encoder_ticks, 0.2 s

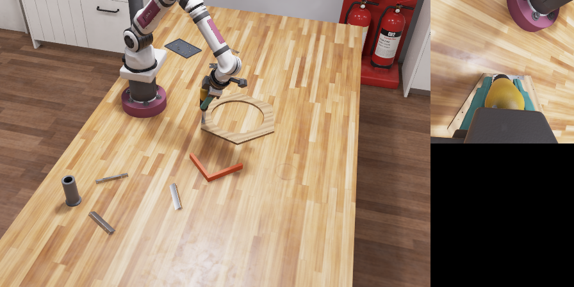R joints 26 32 103 -19 90 109, 264 -96 140, -41 32 -85, -17 89 42, 31. Camera 603 -1361 1107, -17 73 -66, 97 25 2
2341,2416,3224,1830,3067,3287,31

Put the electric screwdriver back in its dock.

2344,2412,3219,1824,3078,3281,21
